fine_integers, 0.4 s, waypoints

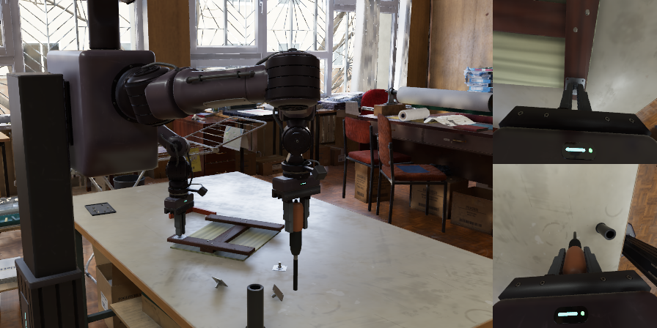R 398 -279 239, 1 -1 -100, -100 -4 -1, 34. L 386 318 54, 0 -1 -100, -86 -51 0, 9. Base. Camera -374 -1238 651, 54 82 -21, 83 -55 0
39803,-27899,23865,-22605,21803,-200,3450,38617,31767,5415,27299,-15478,86,855,0,0,0

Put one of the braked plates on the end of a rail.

39802,-27870,23960,-22604,21802,-206,0,38527,31607,5262,27301,-15488,46,0,3,11,2
